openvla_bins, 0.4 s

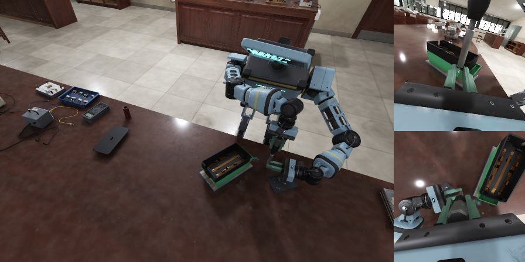R 369 75 939, -10 82 57, -91 -30 27, 29. L 375 175 1043, -92 -21 34, 39 -66 65, 16. Base. Camera 1009, 1 -70 -72

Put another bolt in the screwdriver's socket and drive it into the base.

128 124 124 128 128 128 44 136 129 126 128 129 127 36 128 128 128
